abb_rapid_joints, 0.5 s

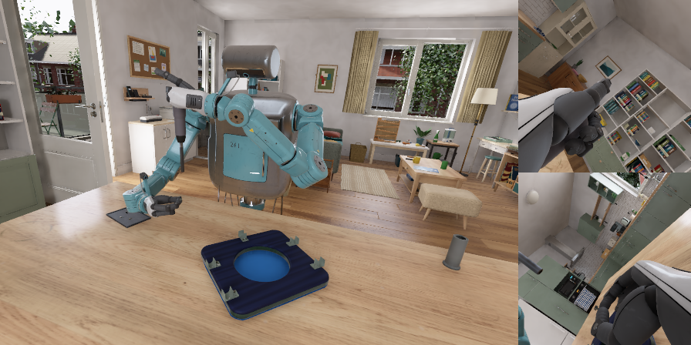R joints 27 21 -22 78 126 -57 0, 496 -64 158, -33 93 18, 94 34 -1, 0, tips 18 40 106, 19 52 108, 7 44 67. L joints 70 12 -41 98 93 -42 67, 469 -115 481, -50 -86 9, -86 51 -1, 0, tips 65 -95 80, 22 -33 65, 5 -30 62. Torso joints 268. Base. Camera 1108 356 497, -91 -27 -30, -31 95 7
T_ROB_R: MoveAbsJ [27.2,21.3,-22.2,78.2,126.0,-57.3,-0.2], vmax, fine, tool0;
T_ROB_R: g_MoveTo 0.0;
T_ROB_R: Set_thumb [18.2,39.6,106.2];
T_ROB_R: Set_index [19.3,51.9,108.2];
T_ROB_R: Set_middle [6.8,43.9,67.2];
T_ROB_L: MoveAbsJ [69.5,12.0,-40.9,98.2,93.4,-41.5,67.0], vmax, fine, tool0;
T_ROB_L: g_MoveTo 0.0;
T_ROB_L: Set_thumb [65.0,-95.2,79.6];
T_ROB_L: Set_index [21.7,-32.9,65.2];
T_ROB_L: Set_middle [4.5,-29.8,61.6];
Set_torso [267.8];
Set_base [0.0,0.0,0.0];

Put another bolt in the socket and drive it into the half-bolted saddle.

T_ROB_R: MoveAbsJ [27.5,18.5,-22.2,76.1,127.1,-57.3,-0.3], vmax, fine, tool0;
T_ROB_R: Set_thumb [18.0,40.5,104.8];
T_ROB_R: Set_index [20.2,49.1,106.8];
T_ROB_R: Set_middle [6.8,43.9,66.5];
T_ROB_L: MoveAbsJ [69.7,12.2,-40.9,98.3,93.3,-41.7,67.1], vmax, fine, tool0;
T_ROB_L: Set_thumb [63.3,-95.8,79.7];
T_ROB_L: Set_index [21.5,-35.7,61.4];
T_ROB_L: Set_middle [4.7,-34.4,57.7];
Set_base [-0.2,0.2,0.0];
